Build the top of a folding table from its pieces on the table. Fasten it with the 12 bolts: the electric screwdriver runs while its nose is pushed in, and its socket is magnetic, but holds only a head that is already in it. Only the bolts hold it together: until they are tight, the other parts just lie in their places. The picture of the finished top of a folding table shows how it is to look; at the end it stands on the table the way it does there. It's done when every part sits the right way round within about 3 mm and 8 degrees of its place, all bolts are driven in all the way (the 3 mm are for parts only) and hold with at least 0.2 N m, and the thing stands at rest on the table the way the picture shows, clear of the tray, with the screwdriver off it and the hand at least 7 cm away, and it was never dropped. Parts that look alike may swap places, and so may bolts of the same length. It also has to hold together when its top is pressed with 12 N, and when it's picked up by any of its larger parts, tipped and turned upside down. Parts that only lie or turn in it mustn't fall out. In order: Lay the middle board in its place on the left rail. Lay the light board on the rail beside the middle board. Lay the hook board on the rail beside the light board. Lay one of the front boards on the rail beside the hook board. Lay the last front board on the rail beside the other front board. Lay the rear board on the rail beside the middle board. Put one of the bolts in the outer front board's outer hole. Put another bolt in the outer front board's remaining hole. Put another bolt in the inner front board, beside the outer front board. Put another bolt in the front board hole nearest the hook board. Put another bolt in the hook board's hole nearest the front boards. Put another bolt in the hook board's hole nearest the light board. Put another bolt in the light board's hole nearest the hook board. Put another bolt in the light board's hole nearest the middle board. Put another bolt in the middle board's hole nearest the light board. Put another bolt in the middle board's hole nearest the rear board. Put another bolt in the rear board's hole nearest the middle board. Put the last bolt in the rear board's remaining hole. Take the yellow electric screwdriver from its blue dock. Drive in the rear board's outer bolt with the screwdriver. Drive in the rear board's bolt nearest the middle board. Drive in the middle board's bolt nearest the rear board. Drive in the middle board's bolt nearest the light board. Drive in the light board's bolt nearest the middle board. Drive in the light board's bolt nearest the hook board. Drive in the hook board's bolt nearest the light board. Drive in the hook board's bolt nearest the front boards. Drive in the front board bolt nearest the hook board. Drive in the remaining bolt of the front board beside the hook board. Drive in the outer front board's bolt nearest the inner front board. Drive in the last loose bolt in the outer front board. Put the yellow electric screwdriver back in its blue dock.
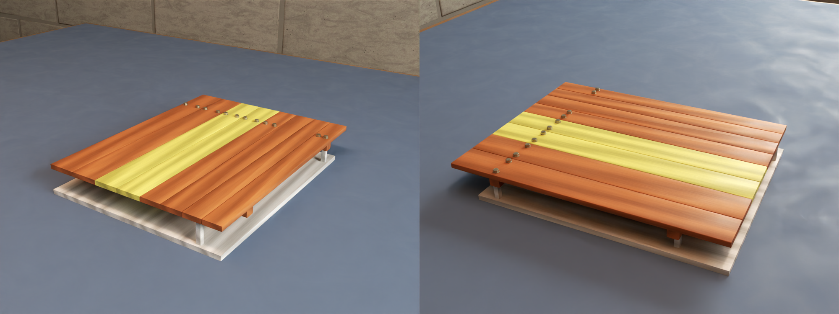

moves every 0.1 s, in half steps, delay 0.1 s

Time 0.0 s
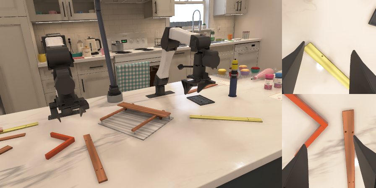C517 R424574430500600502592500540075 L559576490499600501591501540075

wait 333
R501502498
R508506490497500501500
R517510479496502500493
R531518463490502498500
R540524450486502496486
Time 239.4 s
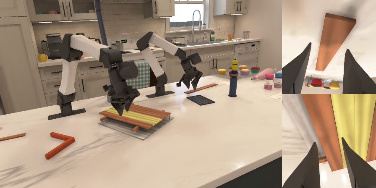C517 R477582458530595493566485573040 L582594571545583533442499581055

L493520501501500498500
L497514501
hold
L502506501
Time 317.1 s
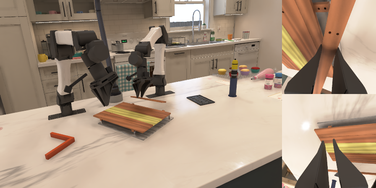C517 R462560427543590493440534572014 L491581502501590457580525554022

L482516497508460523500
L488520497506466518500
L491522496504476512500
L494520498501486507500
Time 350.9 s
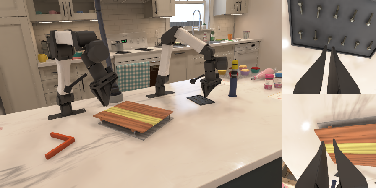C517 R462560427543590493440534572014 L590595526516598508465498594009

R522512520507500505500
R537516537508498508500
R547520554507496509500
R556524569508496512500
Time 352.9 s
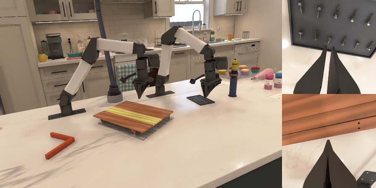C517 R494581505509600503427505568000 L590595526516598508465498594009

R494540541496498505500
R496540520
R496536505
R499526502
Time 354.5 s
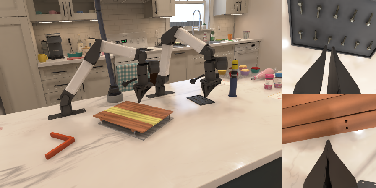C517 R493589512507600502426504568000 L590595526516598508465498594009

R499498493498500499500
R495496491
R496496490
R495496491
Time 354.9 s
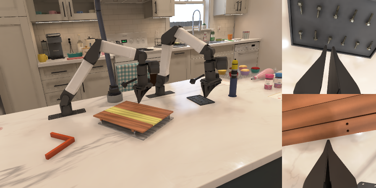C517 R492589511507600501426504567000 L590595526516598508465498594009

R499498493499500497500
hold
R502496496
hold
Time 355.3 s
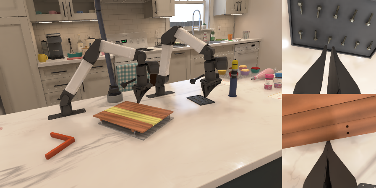C517 R492590510507600501426504568000 L590595526516598508465498594009

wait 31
R502496501500500500500
R500500504
R503496503500502500500
R502488505501500503500
R504480506
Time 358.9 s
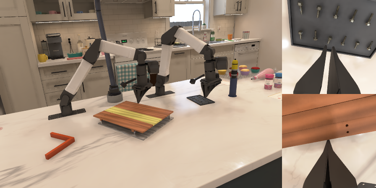C517 R492589511506600501427504568000 L590595526516598508465498594009

R503476508
R501476507
R500480504
R499488502
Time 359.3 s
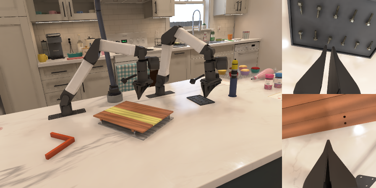C517 R493584512506600501426503567000 L590595526516598508465498594009

hold
hold
R498504504
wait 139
L500504500
L500506500500502500500
L498510499500504500500
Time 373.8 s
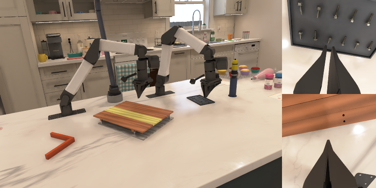C517 R493582512506600501426504567000 L590595526517598508465498594009

L500514500502504501500
L500516500502506501500
L500516500
L500514500
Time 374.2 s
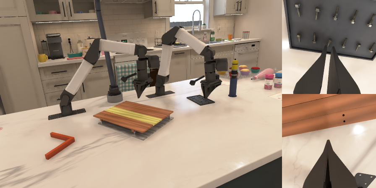C517 R493582512506600502426504567000 L590597526517598508468498595009

L500514500
L500512500502502501500
hold
L499506502
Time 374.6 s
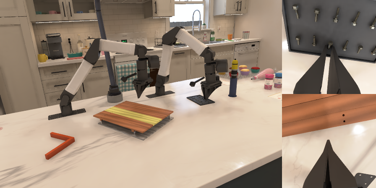C517 R493582512506600502426504567000 L591598526517598508468498595009

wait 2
L500506500502502501497
L499506502
L499506502500502500497
hold
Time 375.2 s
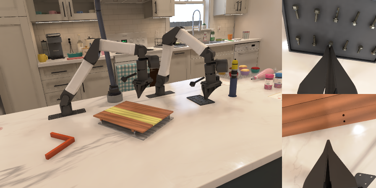C517 R493582512506600502426504567000 L591598526517598508468498595002

hold
L497506501502500501507
L499506502
hold
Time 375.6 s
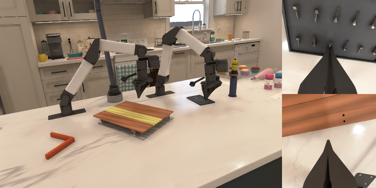C517 R493582512506600502426504567000 L591598526517598508469498595002

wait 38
R497502501500502500500 L499502502
R503496499502506494500 L501490503500500500500
R508492497505512487500 L499478497498500499500
R516486494509518478500 L494470489496502500500
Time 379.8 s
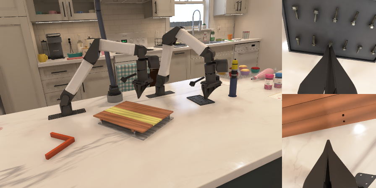C517 R493582512508600502428504569000 L590598526516598508469498595002

R520482489511526468514 L484468480492502503500
R521476485514532462507 L466474466489506511500
R520472484517534459500 L448486454488510519500
R518472484518534456500 L425500445486512524500
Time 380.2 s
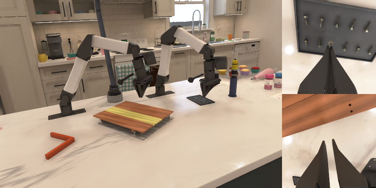C517 R497579509530595506444513582004 L585593522511599502472501596002

R511472483520534456505 L411510443486510529500
R509470484523534455500 L399508445486510533500
R506466485523532455506 L394502452488510534500
R498464484524530454500 L395494456490512535500
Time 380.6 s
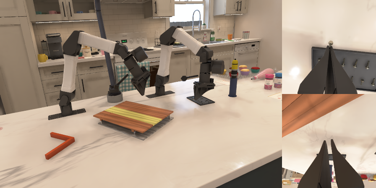C517 R499574506559581507470514594014 L568594510492599492479506597002

R494462482526526454500 L393492460492512536500
R490462483526524454500 L395488465494510536500
R490464487524520458500 L392486473495508537500
R495474491521516465500 L391482476497508538500
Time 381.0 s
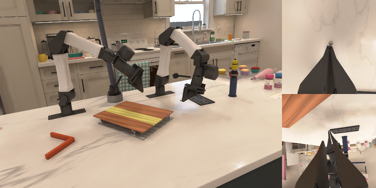C517 R498567502582557505491504599014 L548592502468594487485509598002

R504488495514512476500 L388480482501508539500
R513506499508506486500 L389476486503508540500
R519512501505502493500 L390472493505508541500
R520510504 L390466498508508542500
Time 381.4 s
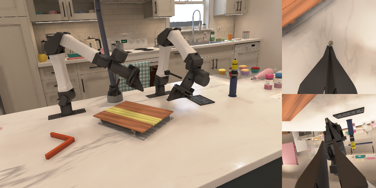C517 R500565501590544504497497600014 L526587498444582488488506599002

R514506502 L397464503511506541500
L412464509511504537500
L433470511511504531500
L455480509509504521500
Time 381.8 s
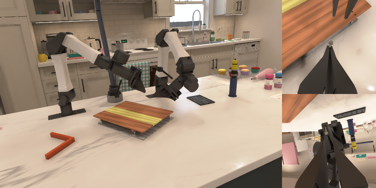C517 R502567502590544504498496600014 L507580498424565495492499600002

L471488507507502514500
hold
hold
hold
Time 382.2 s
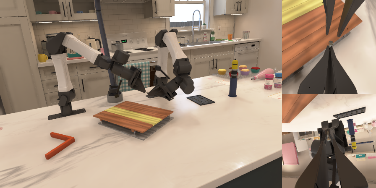C517 R501567502590544504498496600014 L502578499419559498494495600002

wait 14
R509500499
R512500498
R515502500499498497500
R517500501
R517500501
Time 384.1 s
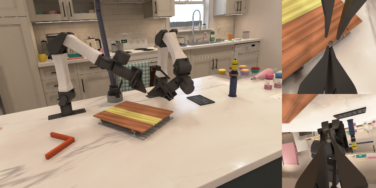C517 R503567501590544504498496600014 L502578499419559498494495600002

R513498501
R508498501
hold
hold
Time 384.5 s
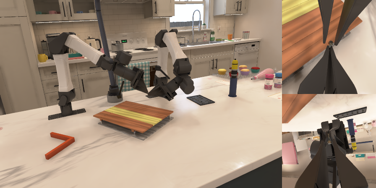C517 R505568501590544504497496600014 L502578499419559498494495600002

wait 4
R504496502
R501494503
R497492501501500498500
R495492502
R492492503
R495494502
R498496506
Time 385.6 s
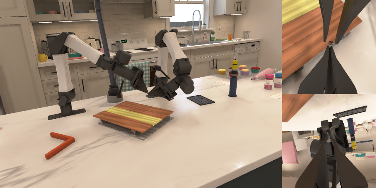C517 R504567501590543504497496600014 L502578499419559498494495600002

R503502503
R507504505
hold
R506502500
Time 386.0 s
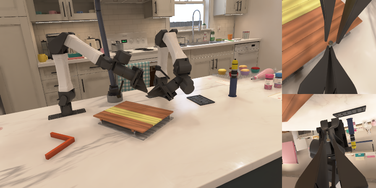C517 R504567502590543504497496600014 L502578499419559498494495600002

hold
hold
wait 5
R502498501
R502498501501500498497
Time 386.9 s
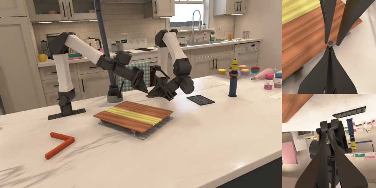C517 R505567502590543505497496600014 L502578499419559498494495600002

R500498500
R501500503500500500497
hold
R500500500500500500497
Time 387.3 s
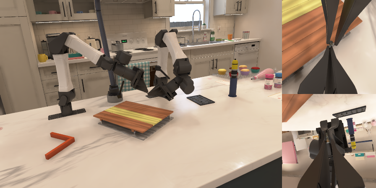C517 R505567502590543504497496600009 L502578499419559498494495600002

hold
hold
hold
R499500502
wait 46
L497500501502500501514
L497500501502500501507
hold
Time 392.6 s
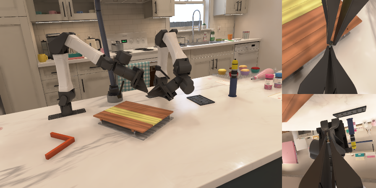C517 R505567502590543504497496600006 L502578499419559498494495600004

L497500501502500501497
hold
R496496500 L504498500502498501497
R491492496501500498500 L512494496500498500497
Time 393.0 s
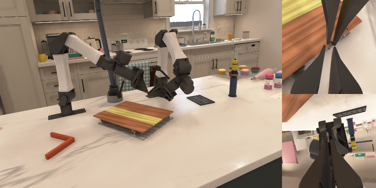C517 R505567502590543504497496600006 L502578499419559498494495600013

R480492492502504501500 L520492498499500497500
R469494481503512503500 L536492498498500495500
R456500466505524509500 L553498503496498488500
R441510454510534513500 L569506507494496478500
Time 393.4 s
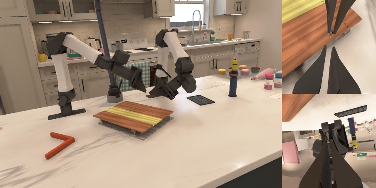C517 R501566500590543502500495600006 L506576499420560497493496600010

R428518440513544516500 L582518510493494469500
R420522432515550517500 L593528511492492462500
R414522432513554516500 L599532513493490460500
R408522434511556515500 L601532518495488459500
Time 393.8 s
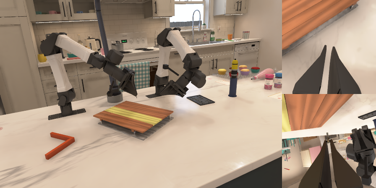C517 R488569489583553481529489595006 L522580501433574492489501599010

R406524439509556515500 L600528526500488459500
R404526445509556515500 L599526533504488460500
R404522449505554513500 L600522540505488461500
R403518451504554510500 L601520544507486462500
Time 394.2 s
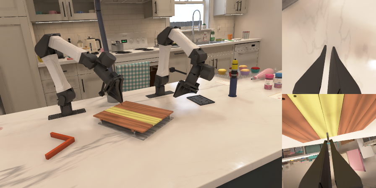C517 R470573477564563457564488576006 L542586505457589487482506598010

R412516457503546508500 L599516548509486463500
R423520466501538507500 L596510551512486466500
R445522475498526506500 L593506558514484467500
R466522484 L592500564514484467500
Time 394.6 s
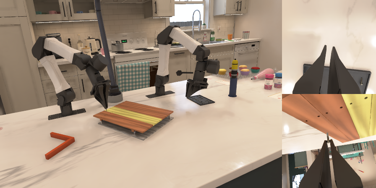C517 R453577468544568441585491552006 L561590515482598490474505596010

R483518489 L589496567514484467500
R493514495500502500500 L582494569518484468500
R499510497 L571498564516484472500
L558504559516486478500
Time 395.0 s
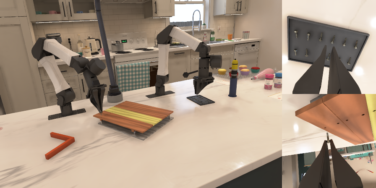C517 R449581466539568438588493547006 L579590528504600500463501593010

L539516547513490484500
L521526533508494490500
L509528519506496496500
R500504500502500501500 L504522510503498499500
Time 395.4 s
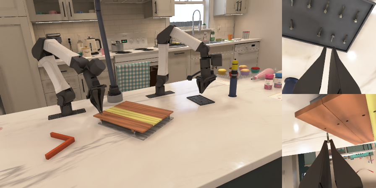C517 R449581466539568438588492547006 L587593537515598510457498590010

L500514504
hold
hold
L501504503
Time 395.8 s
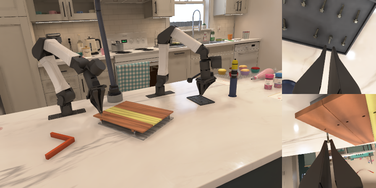C517 R449581466539568438588492547006 L587595538516598511456497590010

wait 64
R500502500500500500500 L500506500500498500500
R500502500498500499500 L500508500
R499504497 L499514502500496500500
R497504497 L497518501500496500500
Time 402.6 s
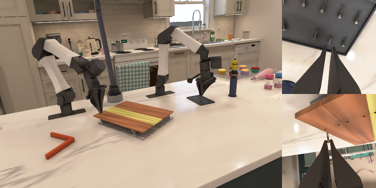C517 R449581466539568438588492547006 L587596538516598510455498589010

R498502499 L497518501500494500500
R500504500 L499514502
R498506499 L499510502
R498506499 L498508499
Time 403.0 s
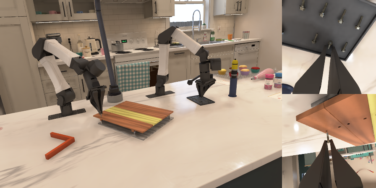C517 R448582466539568438588493547006 L587598538516598511453498588010

R499508502
R498508499502500501500
R499508497
hold
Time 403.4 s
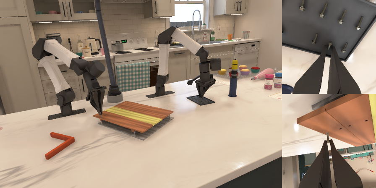C517 R448583466539568438588492547006 L587598538516598511453498588010

hold
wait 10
L499506502500500500497
R502506501500500500500
R501508503 L498508499502500501497
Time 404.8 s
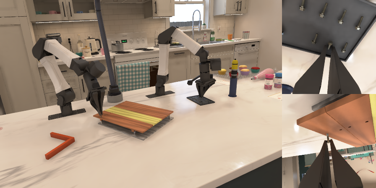C517 R448583466539568438588492547006 L587598538516598510453498588004

R499508502
R501508503 L499506502
hold
R500504500500500500505
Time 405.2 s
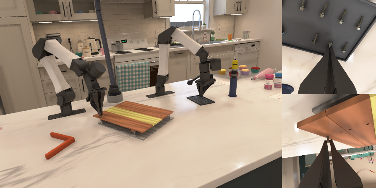C517 R448584466539568438588492546006 L587598538516598511453498588001

L498508499501500503507
R501504503 L499506502
hold
hold
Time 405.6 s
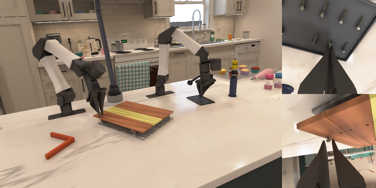C517 R448584466539568437588492547011 L587598538515598510453498588002

hold
hold
hold
hold
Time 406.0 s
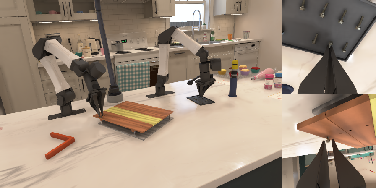C517 R448585466539568438588492546011 L587598538515598511453498588002

hold
hold
hold
hold
